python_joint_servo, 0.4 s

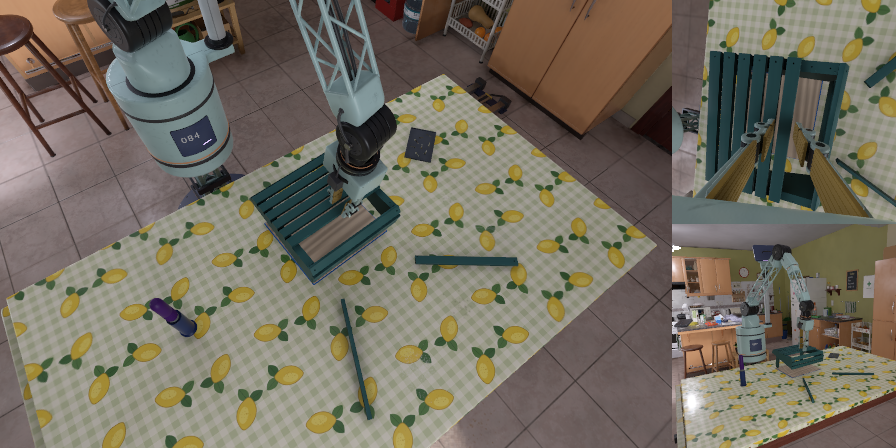R joints -18 43 113 6 35 99, 636 216 205, -20 0 -98, 98 6 -20, 38. Torso joints 232. Base. Camera 1074 -116 1050, -40 29 -87, 58 82 0
arm.servo_j([-0.312, 0.743, 1.979, 0.100, 0.608, 1.735])
arm.gripper.move(0.038)
torso.move(0.232)
base.move(0.000, 0.000, 0.000)

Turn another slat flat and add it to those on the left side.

arm.servo_j([-0.271, 0.714, 1.945, 0.089, 0.647, 1.661])
